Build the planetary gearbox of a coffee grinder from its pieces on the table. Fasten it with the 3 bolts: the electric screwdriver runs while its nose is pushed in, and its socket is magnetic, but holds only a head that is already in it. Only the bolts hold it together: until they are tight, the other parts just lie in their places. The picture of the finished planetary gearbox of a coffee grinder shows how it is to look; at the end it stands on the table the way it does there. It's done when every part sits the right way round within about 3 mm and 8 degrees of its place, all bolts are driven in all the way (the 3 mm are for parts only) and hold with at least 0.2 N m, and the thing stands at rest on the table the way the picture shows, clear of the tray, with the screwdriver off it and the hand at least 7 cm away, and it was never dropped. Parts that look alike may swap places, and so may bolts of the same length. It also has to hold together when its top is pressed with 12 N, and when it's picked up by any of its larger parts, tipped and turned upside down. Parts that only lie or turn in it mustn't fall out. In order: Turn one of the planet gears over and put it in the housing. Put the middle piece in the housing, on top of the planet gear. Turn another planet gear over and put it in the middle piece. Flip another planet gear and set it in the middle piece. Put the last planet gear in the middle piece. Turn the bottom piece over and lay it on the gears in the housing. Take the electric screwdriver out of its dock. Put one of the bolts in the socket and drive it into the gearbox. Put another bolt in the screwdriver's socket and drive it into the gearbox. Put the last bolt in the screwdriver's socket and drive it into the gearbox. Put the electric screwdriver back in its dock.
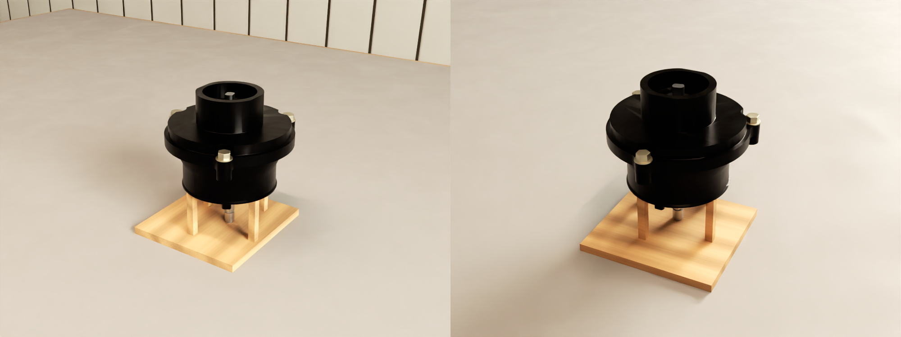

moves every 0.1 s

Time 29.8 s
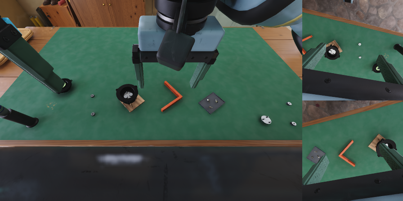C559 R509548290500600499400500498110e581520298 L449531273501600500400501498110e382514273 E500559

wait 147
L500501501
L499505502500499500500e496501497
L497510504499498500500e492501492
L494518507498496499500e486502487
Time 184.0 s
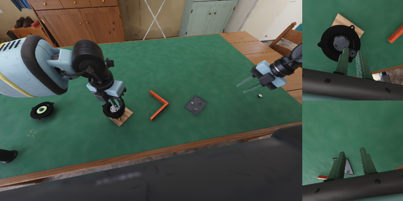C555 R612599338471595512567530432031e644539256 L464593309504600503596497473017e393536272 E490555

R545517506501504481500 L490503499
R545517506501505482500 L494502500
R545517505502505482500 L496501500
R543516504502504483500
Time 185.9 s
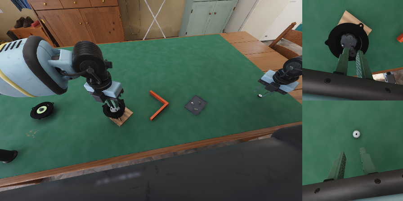C555 R646611342518597517565501424031e644541258 L460594309500600500596500473017e392536272 E490555

hold
L500502500
L500504500
L500505499
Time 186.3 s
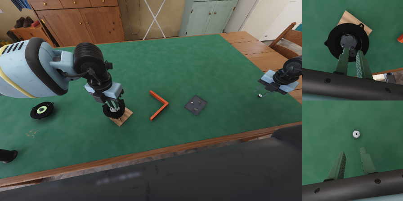C555 R646611342518597517565501424031e644541258 L460596309500600500596500473017e392537272 E490555

L500505499
L500505499500499500500
L500506499
L500506500
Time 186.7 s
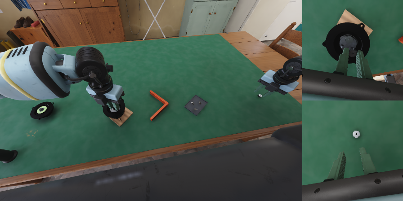C555 R646611342518597517565501424031e644541258 L461598309500600500596500474017e392538272 E490555

L500505500
L500505500
L500505500
L500505500
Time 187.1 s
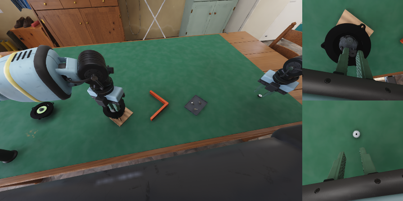C555 R646611342518597517565501424031e644541258 L460600309500600500596500474017e392539272 E490555

L500504500
L500503500
hold
hold
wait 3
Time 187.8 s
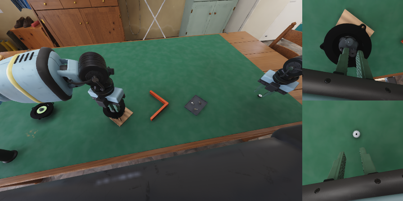C555 R646611342518597517565501424031e644541258 L460601309500600500596500474017e392540272 E490555

L500500500500500500515
L500500500500500500505
hold
L501500501500500500495
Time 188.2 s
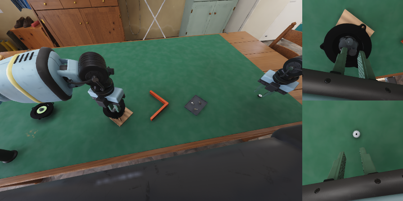C555 R646611342518597517565501424031e644541258 L460601309500600500596500474022e392540272 E490555

hold
L500500500500500500496
hold
hold
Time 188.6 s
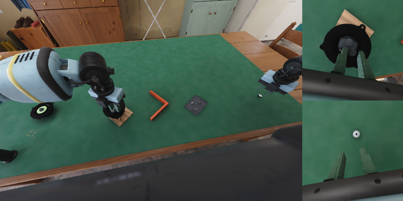C555 R646611342518597517565501424031e644541258 L461601309500600500596500474022e393540272 E490555

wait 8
L500499500
L501495500
L501490499
L500485499
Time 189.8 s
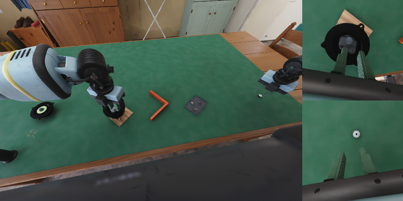C555 R646611342518597517565501424031e644541258 L461598308500600501596500474022e393539272 E490555

L499485499
L499487500
L500492501
hold
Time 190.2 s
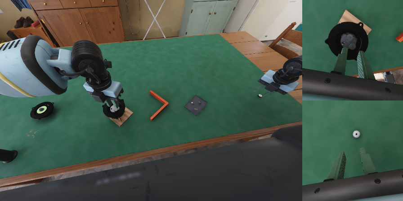C555 R646611342518597517565501424031e644541258 L461593309500600501596500474022e392536272 E490555

hold
hold
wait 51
R503502501498500501500 L494499499
R507504502496500503500 L487497498
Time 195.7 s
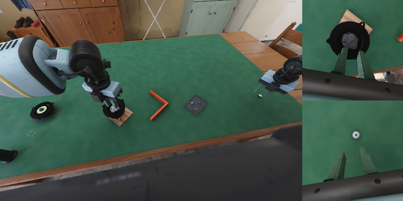C555 R647612342517597515565501424031e643541258 L459593308500600500596500474022e391536271 E490555

R512507504494500507500 L476495496
R517510506492500510500 L466493495
R518511506491500511500 L461492494e473494475
R515510505492500509500 L459492495
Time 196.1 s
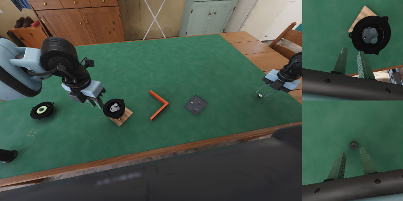C555 R654616345502600503565501424031e639543267 L444590306500600501596500474022e382535262 E490555

R510509504496500506500 L458493495
R505508502498500502500 L457494495
R502506500 L457493494
R500505499 L456493493
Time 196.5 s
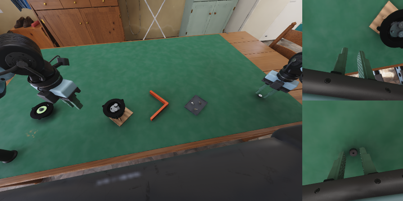C555 R656619346499600500565501424031e636546273 L425587303501600501596500474022e372534249 E490555

R501504499 L456492492e482496469
R501503499 L456491492
R500501500 L459491493
L461492494
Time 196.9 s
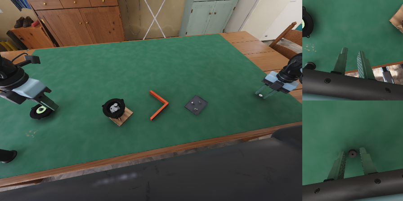C555 R656620345499600500565501424031e636546273 L406583299501600501596500474022e365533236 E490555

R499501500 L469494495
R500501500 L478496497
L489498499
hold
